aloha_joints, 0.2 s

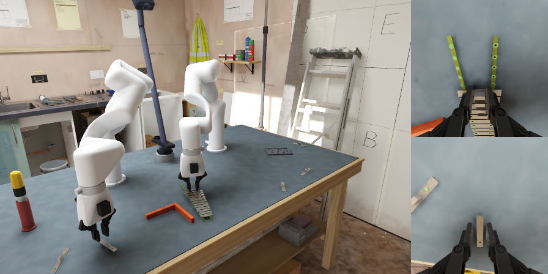R joints 38 39 -66 123 48 50 -72, 496 -524 57, 0 0 -100, -26 97 0, 24. L joints 69 32 -20 108 16 42 -166, 410 -98 39, 0 0 -100, 43 90 0, 24. Camera 1304 -710 613, -75 58 -31, 61 79 -2
[1.212, 0.563, -0.355, 1.890, 0.283, 0.735, -2.889, 0.27, 0.671, 0.673, -1.149, 2.151, 0.837, 0.875, -1.261, 0.27]

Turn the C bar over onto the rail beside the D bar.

[1.214, 0.543, -0.360, 1.885, 0.270, 0.757, -2.881, 0.27, 0.654, 0.676, -1.124, 2.177, 0.861, 0.844, -1.287, 0.27]
